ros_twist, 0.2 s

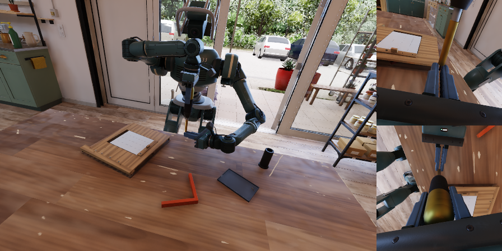R 412 53 281, 0 -2 -100, 100 -2 0, 36. L 417 61 101, -34 -92 -16, -94 35 0, 5. Base. Camera 1106 177 563, -85 -14 -51, -21 97 8

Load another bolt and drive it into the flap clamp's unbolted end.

right_twist: {linear: {x: 0.000, y: 0.000, z: 0.000}, angular: {x: 0.00, y: 0.00, z: 0.00}}
right_gripper: {position: 0.000}
left_twist: {linear: {x: 0.000, y: 0.000, z: 0.000}, angular: {x: 0.00, y: 0.00, z: 0.00}}
left_gripper: {position: 0.015}
cmd_vel: {linear: {x: 0.000, y: 0.000}, angular: {z: 0.00}}
